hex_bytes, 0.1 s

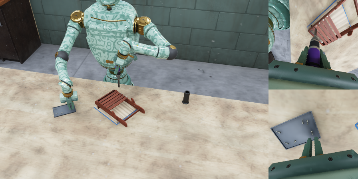R -430 1175 1202, 0 100 0, 97 0 23, 10. L -121 958 1323, -34 94 4, -14 -1 -99, 32. Base. Camera 1214, 0 65 76, 100 0 0

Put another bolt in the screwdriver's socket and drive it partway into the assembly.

81F7FA83E7FF801880E94800800800800800800FED800800800
